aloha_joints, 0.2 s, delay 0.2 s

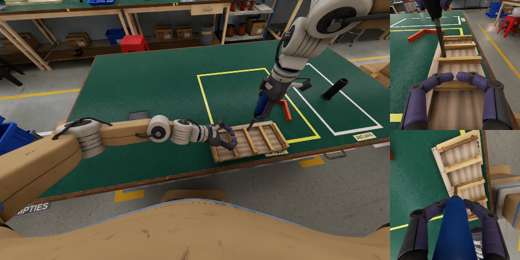R joints 125 26 -120 102 -70 24 -7, 409 -233 153, 1 0 -100, -98 17 -1, 24, tips 0 -20 146, 0 21 146. L joints 58 10 -88 90 -16 -12 147, 365 -165 50, 16 -89 -42, -98 -18 0, 4, tips 0 10 130, 0 -10 130. Torso joints 419. Base. Head 0 57. Camera 100 -1 514, 54 0 -84, 0 -100 0
[1.004, 0.173, -1.543, 1.564, -0.285, -0.211, 2.572, 0.03, 0.000, 0.010, 0.130, 0.000, -0.010, 0.130, 2.177, 0.452, -2.088, 1.781, -1.216, 0.424, -0.120, 0.19, 0.000, -0.020, 0.146, 0.000, 0.021, 0.146, 0.419, 0.000, 0.000, 0.000, 0.001, 0.996]

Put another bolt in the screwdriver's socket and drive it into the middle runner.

[1.004, 0.172, -1.543, 1.560, -0.286, -0.208, 2.573, 0.03, 0.000, 0.010, 0.130, 0.000, -0.010, 0.131, 2.157, 0.457, -2.093, 1.784, -1.205, 0.403, -0.120, 0.07, 0.000, 0.008, 0.132, 0.000, -0.018, 0.125, 0.419, 0.000, 0.000, 0.000, 0.000, 0.996]
